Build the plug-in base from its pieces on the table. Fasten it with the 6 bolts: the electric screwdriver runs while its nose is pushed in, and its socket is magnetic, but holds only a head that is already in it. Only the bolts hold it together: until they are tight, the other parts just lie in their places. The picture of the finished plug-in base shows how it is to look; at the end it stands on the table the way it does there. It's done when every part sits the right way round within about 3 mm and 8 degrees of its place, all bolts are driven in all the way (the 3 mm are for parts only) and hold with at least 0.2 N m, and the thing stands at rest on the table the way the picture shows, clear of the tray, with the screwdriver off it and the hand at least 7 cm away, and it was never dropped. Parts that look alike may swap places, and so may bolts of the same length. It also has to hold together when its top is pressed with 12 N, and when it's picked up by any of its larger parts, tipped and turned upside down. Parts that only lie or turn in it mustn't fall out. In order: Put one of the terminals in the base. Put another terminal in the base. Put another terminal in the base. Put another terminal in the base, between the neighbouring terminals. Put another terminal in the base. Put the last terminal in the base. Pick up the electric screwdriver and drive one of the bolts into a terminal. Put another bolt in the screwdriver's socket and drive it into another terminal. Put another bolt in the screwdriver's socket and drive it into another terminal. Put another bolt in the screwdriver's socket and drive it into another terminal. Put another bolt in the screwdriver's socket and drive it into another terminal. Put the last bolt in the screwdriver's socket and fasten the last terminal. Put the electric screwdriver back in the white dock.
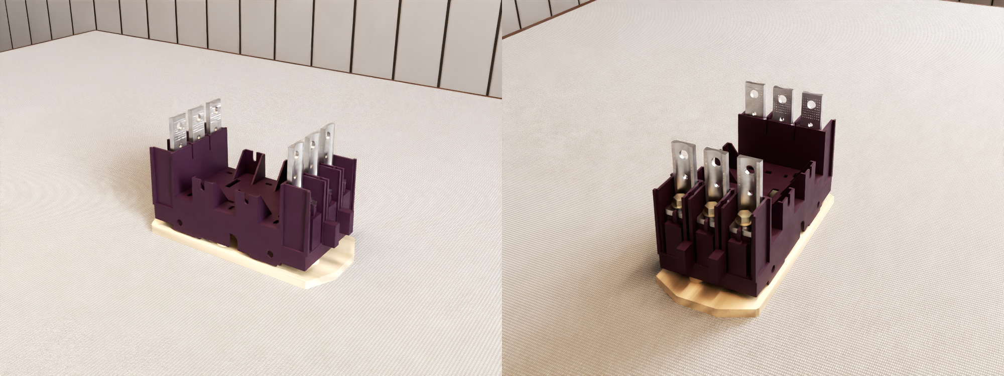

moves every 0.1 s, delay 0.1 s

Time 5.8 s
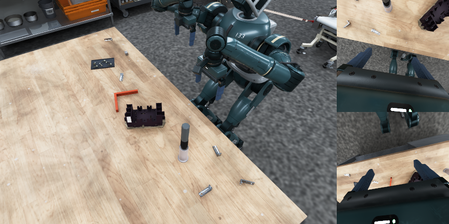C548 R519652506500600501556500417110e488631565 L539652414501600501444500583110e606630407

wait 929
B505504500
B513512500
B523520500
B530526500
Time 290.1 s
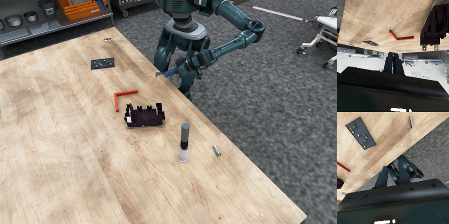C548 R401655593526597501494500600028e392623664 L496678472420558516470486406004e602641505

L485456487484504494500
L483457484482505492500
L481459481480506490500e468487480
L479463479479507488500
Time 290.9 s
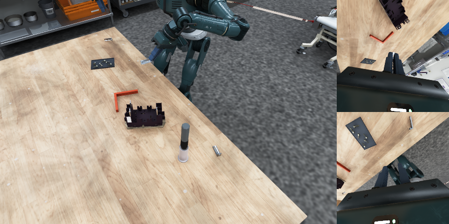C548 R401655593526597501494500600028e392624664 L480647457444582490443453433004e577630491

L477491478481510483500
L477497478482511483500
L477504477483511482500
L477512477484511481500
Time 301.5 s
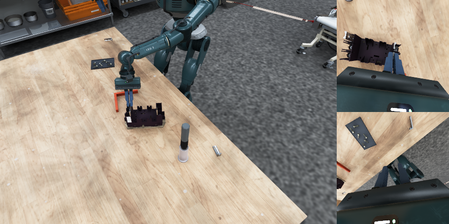C548 R401655593526597501494500600028e392622665 L455695432503587451400500493004e516637500

L500504500
L500503500
L500504500
hold
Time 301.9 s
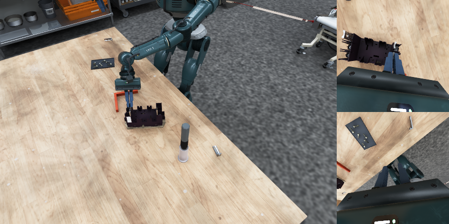C548 R402655593526597501494500600028e392622665 L455696432503587450400500493004e515638500

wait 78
L500504500500500499514
L500504500500500499511
hold
hold
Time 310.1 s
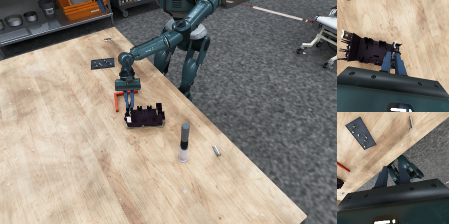C548 R401655593526597501494500600028e392622665 L455697432504587450400501493016e515638501

hold
hold
hold
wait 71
L500497501500500501500
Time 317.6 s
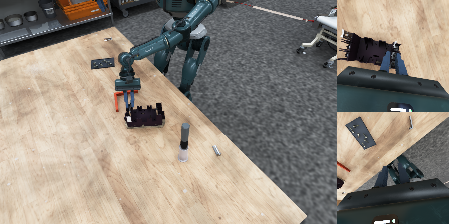C548 R401655593526597501494500600028e392622665 L455697432504587450400501493015e515638501

L500493501
L501488501
L502485501500500501521
L507482498500499501500
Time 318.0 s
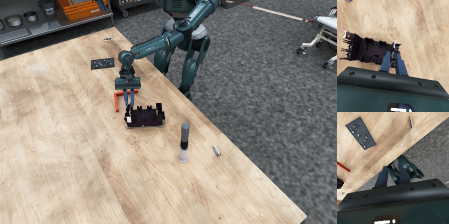C548 R401655593526597501494500600028e392622665 L455694432503587450400500493015e517637499

L515482492500498501500
L525484485500497502500
L535487478500497502500
L542493473500496502500e533494486
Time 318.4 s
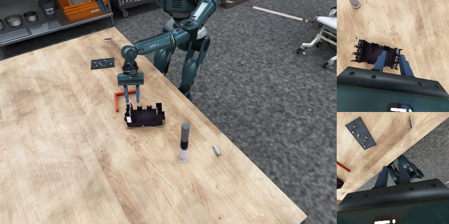C548 R401655593526597501494500600028e392622665 L461687429503587450400498491036e525634495

L544499472499496502500
L544503474498496501500
L545506477498496501500
L546509479497496501500
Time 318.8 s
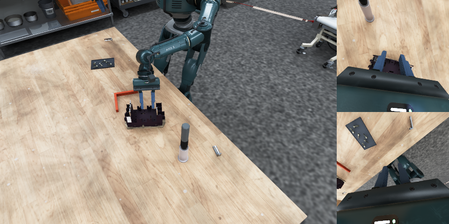C548 R401655593526597501494500600028e392623664 L480685418503586449401495485036e539633490

L547511479497496500500
L547514480497496499500e529503498
Re500497501 L547516481496496499500
L547518483496497499500
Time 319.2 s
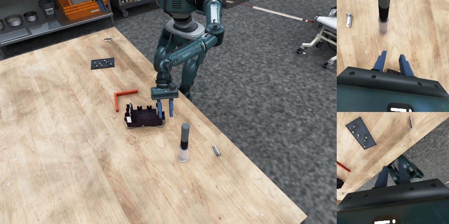C548 R401655593526597501494500600028e392623664 L500690409506584446402494480036e553635488

L548520484496497498500
L547521486496497498500
L547520486495497498500
L547521487495498497500
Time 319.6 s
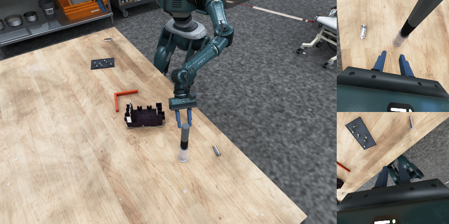C548 R401655593526597501494500600028e392622665 L521698402511580441403495475036e564638489

L545522488495498497500
L542523490495498497500
L538522491496498497500
L532518493497498498500
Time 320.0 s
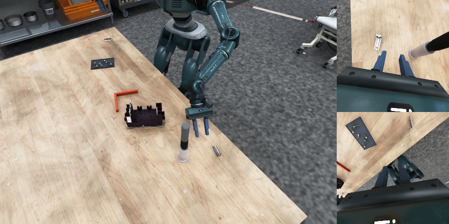C548 R401655593526597501494500600028e392622665 L540708397516575436404497472036e572642491

L525514495497499498500
L517509497
L512506499499499499500
L507504499499499499500
